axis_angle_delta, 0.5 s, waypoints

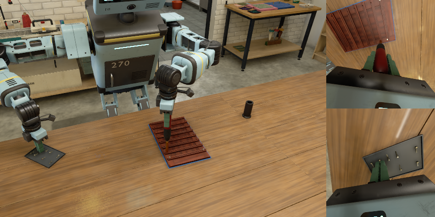R 339 -493 775, 0 0 -100, 84 55 0, 2. L 559 28 948, 0 0 -100, 87 -50 0, 30. Base. Camera 1350 -306 1604, -76 30 -57, 36 93 1

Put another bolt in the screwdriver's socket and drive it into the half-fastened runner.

right position: 0.0 0.0 -0.2; rotation: 0.57 0.81 0.13 0.1; gripper: 0.0
left position: 0.1 -0.1 -0.6; gripper: 0.0
base: 0.0 0.0 0.0
